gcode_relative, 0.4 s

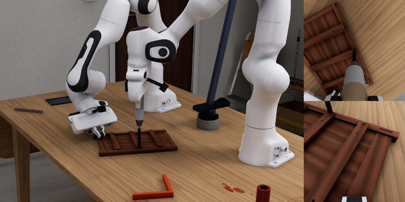R 484 -106 31, -7 77 -64, 100 9 0, 0. L 412 72 205, -1 1 -100, 71 71 0, 32. Camera 1359 1529 774, -54 -78 -31, -83 56 2

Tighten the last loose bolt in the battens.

T1 G91 G1 X-0.1 Y0.0 Z-1.6
T2 G91 G1 X-0.3 Y-0.4 Z2.0 A0.0 B0.0 C0.0 S0.4
